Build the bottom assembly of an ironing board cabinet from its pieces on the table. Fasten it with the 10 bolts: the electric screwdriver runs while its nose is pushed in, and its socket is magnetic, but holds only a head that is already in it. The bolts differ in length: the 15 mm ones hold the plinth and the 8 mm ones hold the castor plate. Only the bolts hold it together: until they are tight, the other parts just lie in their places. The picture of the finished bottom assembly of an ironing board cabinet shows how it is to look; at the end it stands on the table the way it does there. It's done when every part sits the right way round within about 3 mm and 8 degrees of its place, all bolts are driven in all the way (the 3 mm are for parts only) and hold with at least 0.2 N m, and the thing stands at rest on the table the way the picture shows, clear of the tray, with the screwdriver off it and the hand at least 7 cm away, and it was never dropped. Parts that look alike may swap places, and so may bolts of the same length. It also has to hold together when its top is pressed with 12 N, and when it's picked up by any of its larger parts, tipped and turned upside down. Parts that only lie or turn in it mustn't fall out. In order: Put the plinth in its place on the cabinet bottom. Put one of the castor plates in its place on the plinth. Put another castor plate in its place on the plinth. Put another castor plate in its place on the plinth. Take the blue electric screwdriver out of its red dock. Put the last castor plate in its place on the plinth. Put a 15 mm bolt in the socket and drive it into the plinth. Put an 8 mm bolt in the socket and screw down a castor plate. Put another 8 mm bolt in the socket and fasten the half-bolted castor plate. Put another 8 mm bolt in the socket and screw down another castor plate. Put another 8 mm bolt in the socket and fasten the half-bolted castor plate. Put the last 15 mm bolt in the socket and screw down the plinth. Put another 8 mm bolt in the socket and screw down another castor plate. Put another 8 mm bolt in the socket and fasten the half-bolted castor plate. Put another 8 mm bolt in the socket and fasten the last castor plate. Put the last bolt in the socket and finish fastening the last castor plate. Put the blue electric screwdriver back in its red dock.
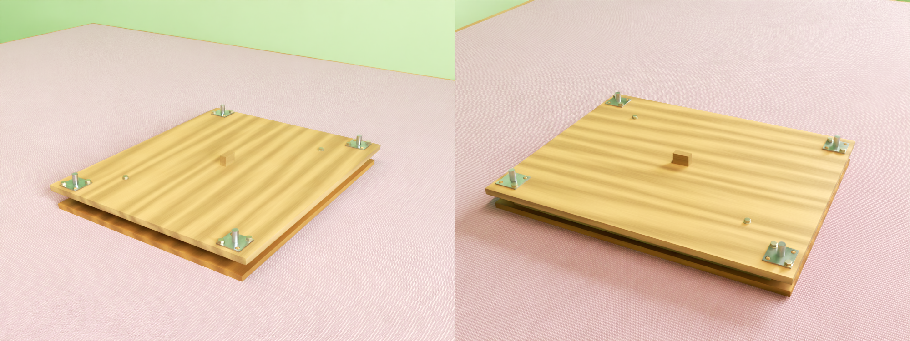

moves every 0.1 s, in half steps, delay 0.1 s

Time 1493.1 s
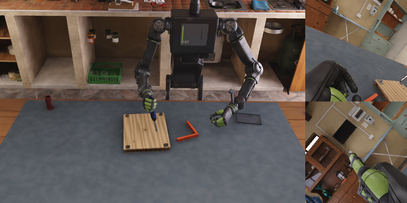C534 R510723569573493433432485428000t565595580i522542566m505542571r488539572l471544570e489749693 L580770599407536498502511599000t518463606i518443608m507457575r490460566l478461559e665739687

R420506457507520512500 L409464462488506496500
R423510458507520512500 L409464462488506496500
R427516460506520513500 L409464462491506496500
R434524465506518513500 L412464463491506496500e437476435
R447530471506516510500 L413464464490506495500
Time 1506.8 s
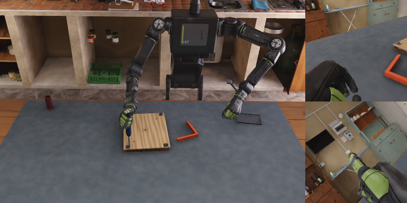C534 R482741553555509417420479444000t565595580i522542566m505542571r488539572l471544570e477737681 L611776615450586498521514597000t518463606i518443608m507457575r490460566l478461559e685687671

L581520544501498478500
L580520543501498478500
L581520544503498477500
R500508504 L582520546502498476500
L582520546500498477500
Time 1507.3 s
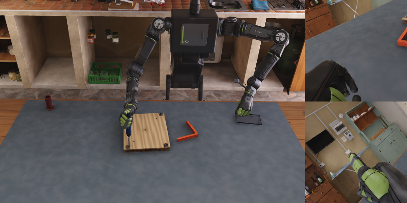C534 R483741553555509417420479444000t565595580i522542566m505542571r488539572l471544570e477737681 L634782626469595497521510597000t518463606i518443608m507457575r490460566l478461559e693681681

L581522544501498478500
L578520544501500478500
R500510504 L577520542501500478500
L571522539500498481500
L560522533500498484500
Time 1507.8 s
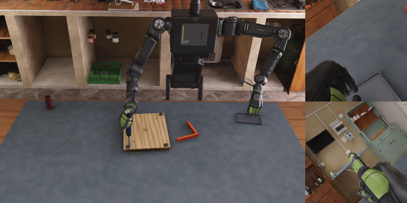C534 R483741554555509417420479444000t565595580i522542566m505542571r488539572l471544570e477737681 L657788638487599497521506598000t518463606i518443608m507457575r490460566l478461559e700683698

L543520525501500486500e507510526
Re497498499 L528516516501500490500
L515512509
R500508504 L504506502
L498504501
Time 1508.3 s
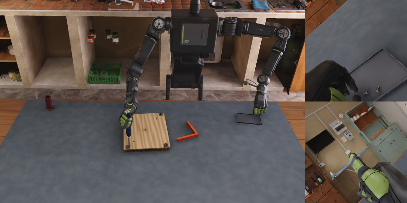C534 R483741553555509417420479444000t565595580i522542566m505542571r488539572l471544570e477737681 L664793641494600498521504598000t518463606i518443608m507457575r490460566l478461559e701685701

R500510504
hold
hold
hold
hold
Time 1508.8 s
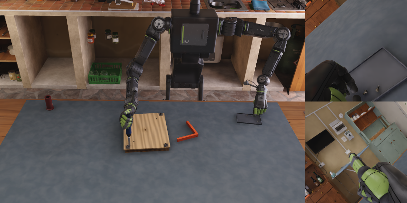C534 R483741553555509417420479444000t565595580i522542566m505542571r488539572l471544570e477737681 L664793641494600497521504598000t518463606i518443608m507457575r490460566l478461559e701685701

hold
Ri500501496m500501495
hold
hold
hold
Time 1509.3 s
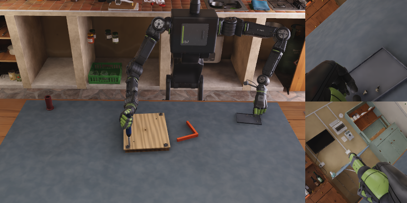C534 R483741553555509417420479444000t565595580i522541566m505542571r488539572l471544570e477736681 L664793641494600497521504598000t518463606i518443608m507457575r490460566l478461559e701685701

hold
hold
hold
R500508504
R500506504
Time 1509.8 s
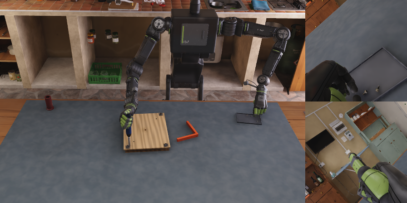C534 R483741553555510417420479444000t565595580i522541566m505542571r488539572l471544570e477737681 L664793641494600497521504598000t518463606i518443608m507457575r490460566l478461559e701685701

R500502504
R500498504
R500492504
R500486504
R500478504
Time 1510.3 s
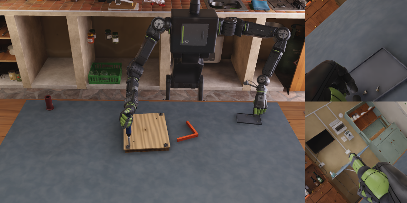C534 R483740554555509417420480444000t565595580i522541566m505542570r488539572l471544570e478738682 L664793641494600498521504598000t518463606i518443608m507457575r490460566l478461559e701685701

R499466503
R500466504
R500476504
R498486501
hold
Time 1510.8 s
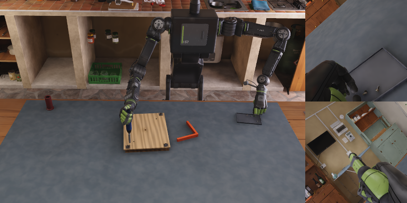C534 R483734554555508417420479444000t565595580i522541566m505542570r488539572l471544570e482740682 L664793641494600497521504598000t518463606i518443608m507457575r490460566l478461559e701685701

hold
hold
hold
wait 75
L497500502500498500500e500506500
Re503502498 L492502502
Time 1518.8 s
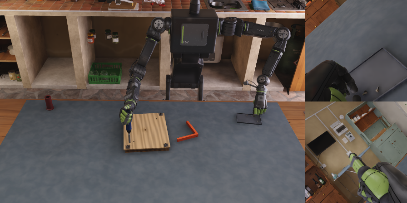C534 R483734554555508417420479444000t565595580i522541566m505542570r488539572l471544570e482741682 L664793641494600497521504598000t518463606i518443608m507457575r490460566l478461559e701685701

R499498503 L486506504500496500500e498510492
Re501496497 L482508502
L488512503
L494508501499504498500
L498506504499514498500
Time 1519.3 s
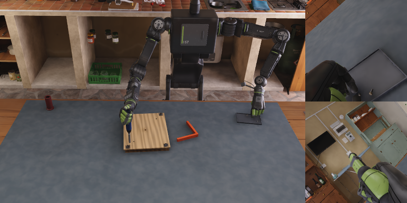C534 R483734554555508417420479444000t565595580i522541566m505542570r488539572l471544570e482741682 L661796641494600497519504598000t518463606i518443608m507457575r490460566l478461559e700687698

L501502506498524501500
L502498508498532501500
L501498506500534500500
L500498504500532500500
L503498505500526500500
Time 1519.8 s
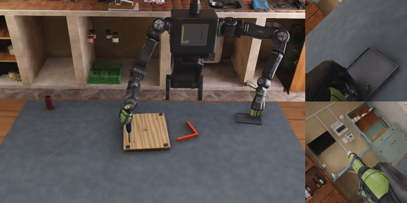C534 R483734554555508417420479444000t565595580i522541566m505542570r488539572l471544570e482741682 L661797642494600498543504590000t518463606i518443608m507457575r490460566l478461559e701690703

L503498505502520499500
L501496502500518500500t500501501
L501496502498520501500
L501496502498528501500t499501501
L499498503498538501500t499501501
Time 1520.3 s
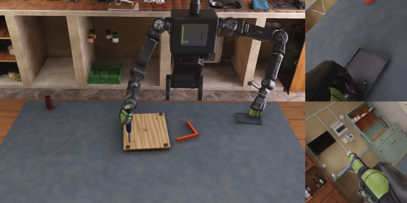C534 R483734554555508417420479444000t565595580i522541566m505542570r488539572l471544570e482741682 L662797643494600500561504579000t518463606i518443608m507457575r490460566l478461559e701695708

L502498503500544500500t499501501
L502498503500546500500t500501501
L504498502500546500500
L504498502500546500500
L504498502500546500500
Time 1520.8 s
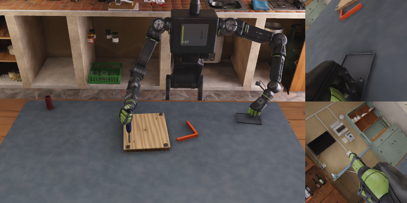C534 R483734554555508417420479444000t565595580i522541566m505542570r488539572l471544570e482741682 L663797644494600503588504548000t517463606i518443608m507457575r490460566l478461559e699700705

L502500503500544500500
L504500502500534500500
L501498502500524500500
L501498502500514500500
hold
